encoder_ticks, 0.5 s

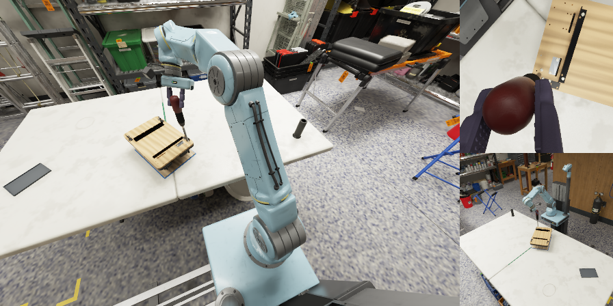R joints -6 35 14 63 -29 128 8, 547 193 313, -43 29 -85, 55 83 1, 34. Torso joints 417. Base. Camera 11 159 638, 59 -21 -78, -34 -94 0
1980,2445,2210,2767,1723,3501,2139,34,417,0,0,2048

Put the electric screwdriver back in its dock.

2017,2430,2230,2738,1629,3605,2037,26,417,0,0,2048
